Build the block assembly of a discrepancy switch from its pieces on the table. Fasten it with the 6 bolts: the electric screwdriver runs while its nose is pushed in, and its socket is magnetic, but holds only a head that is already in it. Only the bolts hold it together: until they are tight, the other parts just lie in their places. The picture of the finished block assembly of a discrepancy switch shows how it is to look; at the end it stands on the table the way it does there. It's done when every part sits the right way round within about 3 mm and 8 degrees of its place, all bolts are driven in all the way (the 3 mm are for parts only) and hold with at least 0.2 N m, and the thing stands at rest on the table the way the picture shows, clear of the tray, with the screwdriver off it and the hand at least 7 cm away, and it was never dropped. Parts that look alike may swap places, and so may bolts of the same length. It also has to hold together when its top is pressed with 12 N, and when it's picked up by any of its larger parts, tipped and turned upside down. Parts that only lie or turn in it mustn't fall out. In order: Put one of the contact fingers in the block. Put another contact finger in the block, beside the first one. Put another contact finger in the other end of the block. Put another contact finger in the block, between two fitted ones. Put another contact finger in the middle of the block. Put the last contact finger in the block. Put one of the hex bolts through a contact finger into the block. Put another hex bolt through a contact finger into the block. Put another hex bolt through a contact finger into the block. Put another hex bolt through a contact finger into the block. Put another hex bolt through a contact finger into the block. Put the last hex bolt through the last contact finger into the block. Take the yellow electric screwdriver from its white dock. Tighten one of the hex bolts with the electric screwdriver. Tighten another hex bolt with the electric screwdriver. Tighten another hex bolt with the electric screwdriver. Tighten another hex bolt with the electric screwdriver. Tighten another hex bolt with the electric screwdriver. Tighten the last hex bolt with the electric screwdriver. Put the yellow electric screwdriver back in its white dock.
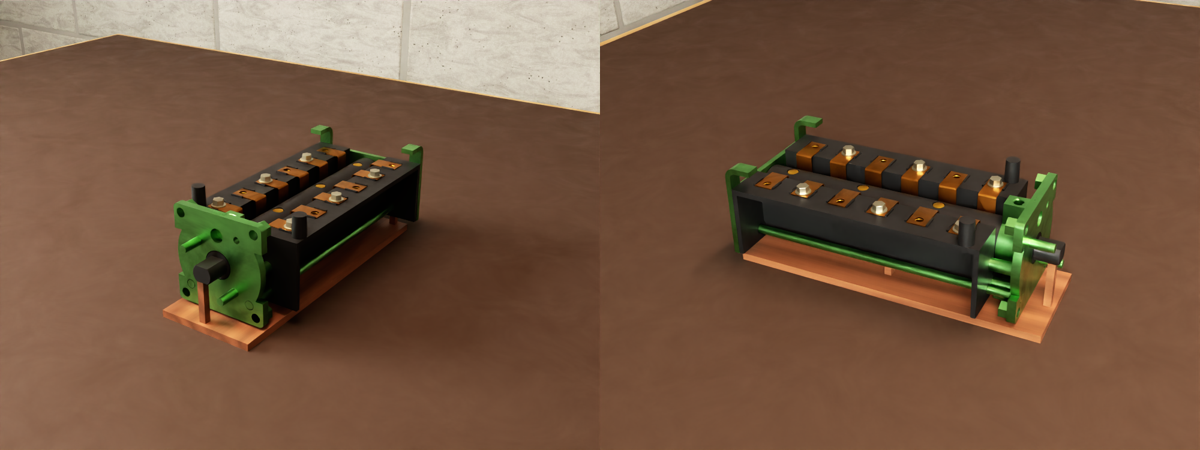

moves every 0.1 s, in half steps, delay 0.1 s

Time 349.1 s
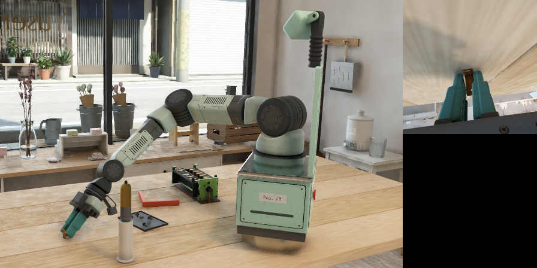C512 R402661614452570447573500432014e486573683

hold
hold
hold
hold
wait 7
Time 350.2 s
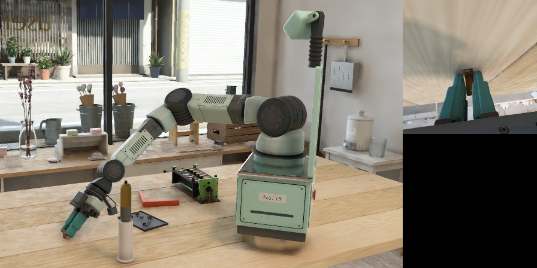C512 R402661614451570448573500432013e485572682

R502492504
R506482508502498498500
R513484516512496490500
R523494525525494479500e489450482
R525500529535490471500
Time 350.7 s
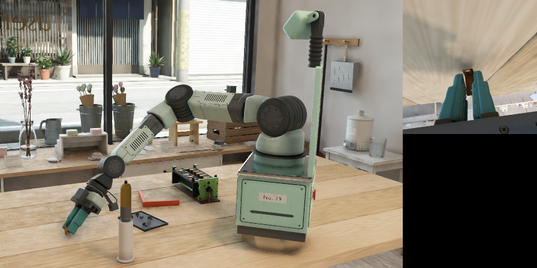C512 R404658617456576451574500433013e485565681

R525500529543490464500
R523498525546490460500
R523498525548488460500
R525500525551488462500
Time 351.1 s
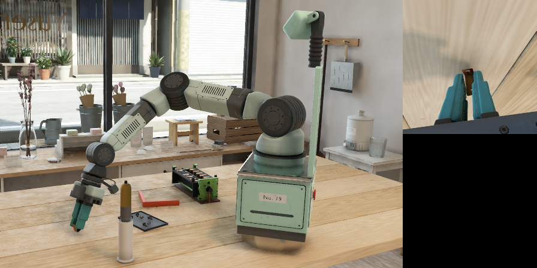C512 R410658623482595476579500439013e478556668

R525500523553488464500
R523500523553488464500
R523498521555488464500
R523500519553488468500
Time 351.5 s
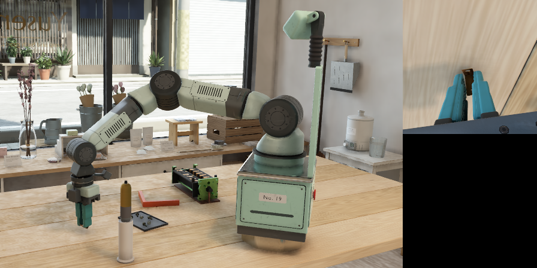C512 R415658628509599513584500446013e471558647

R523502517553488470500
R521502517549490472500
R519504513543490476500
R521506515535492481500
